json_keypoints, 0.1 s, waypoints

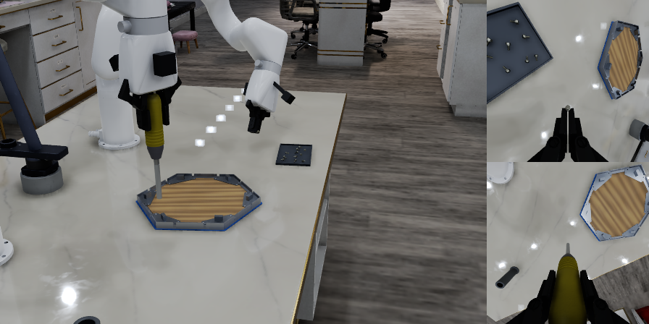R 422 -239 299, -1 0 -100, 50 86 -1, 34. L 492 316 93, -11 -53 -84, -41 -74 53, 2. Camera 814 -1153 620, -22 89 -39, 97 23 -2
{"right": {"points": [423.1, -238.4, 419.4, 408.8, -262.1, 299.6, 435.9, -215.4, 299.3]}, "left": {"points": [505.2, 379.7, 193.7, 487.0, 307.5, 99.0, 496.1, 323.6, 87.5]}}

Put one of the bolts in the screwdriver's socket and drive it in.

{"right": {"points": [423.3, -239.7, 420.8, 417.6, -248.0, 300.8, 428.0, -230.5, 300.9]}, "left": {"points": [464.6, 373.6, 180.0, 449.4, 286.8, 98.0, 465.0, 295.1, 88.7]}}
